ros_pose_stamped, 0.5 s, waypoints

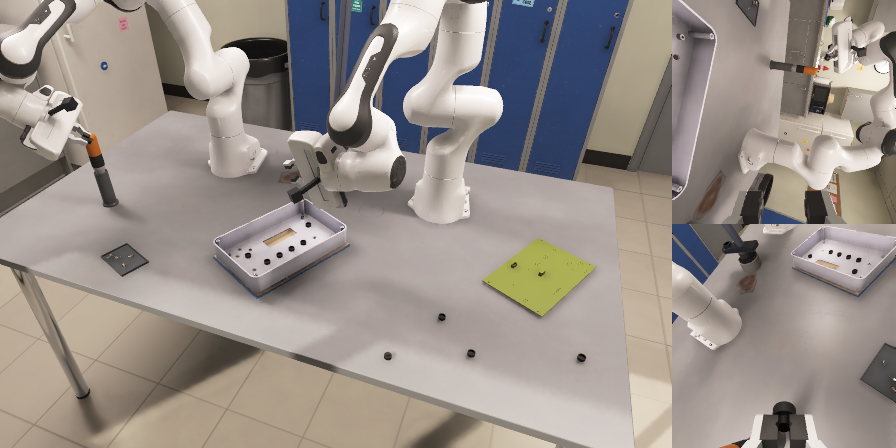R 466 -527 274, -44 64 -63, 90 35 -28, 7. L 405 52 260, -12 -96 -27, 9 -28 95, 28. Camera 1345 541 880, -75 -30 -59, -37 93 -1
right_pose: {position: {x: 0.4657, y: -0.5275, z: 0.2744}, orientation: {x: -0.558, y: -0.709, z: -0.126, w: 0.412}}
right_gripper: {position: 0.0072}
left_pose: {position: {x: 0.4047, y: 0.0523, z: 0.2596}, orientation: {x: 0.797, y: 0.001, z: -0.077, w: 0.599}}
left_gripper: {position: 0.0277}

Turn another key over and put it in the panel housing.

right_pose: {position: {x: 0.4782, y: -0.4430, z: 0.2819}, orientation: {x: -0.647, y: -0.571, z: -0.107, w: 0.494}}
right_gripper: {position: 0.0004}
left_pose: {position: {x: 0.4071, y: 0.0325, z: 0.2753}, orientation: {x: 0.711, y: 0.002, z: -0.003, w: 0.703}}
